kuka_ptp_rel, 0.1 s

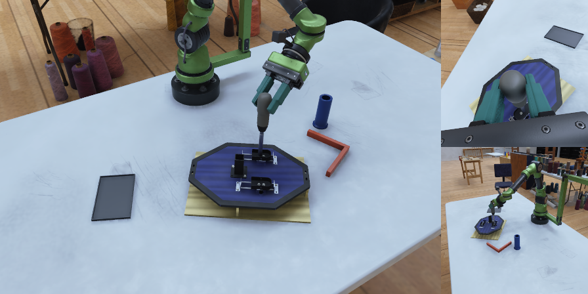R joints -31 19 -12 104 -80 83 -87, 434 -23 232, 27 -77 -57, -94 -33 0, 34. Camera 1015 -469 768, -64 36 -68, 49 87 -1

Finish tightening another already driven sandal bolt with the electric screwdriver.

GRIP(0.0)
